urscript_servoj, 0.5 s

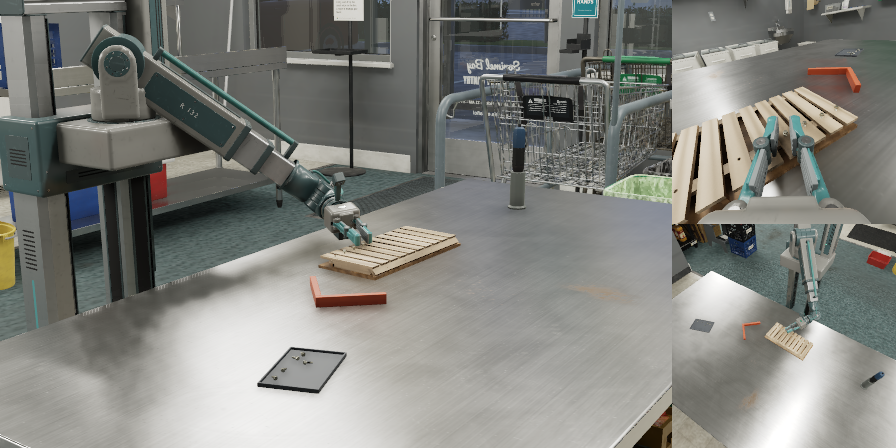R joints -45 53 49 49 -90 -73 -51, 559 200 45, 85 -51 -18, -52 -85 -7, 14. Torso joints 690. Base. Camera 1687 -1411 578, -58 78 -25, 81 59 -1
servoj([-0.7810, 0.9270, 0.049, 0.049, -1.5765, -1.2662, -0.8816])
rq_move(218)
set_torso([0.690])
set_base([0.000, 0.000, 0.0000])

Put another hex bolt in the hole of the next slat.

servoj([-0.5634, 1.0293, 0.022, 0.022, -1.4563, -0.9978, -1.0033])
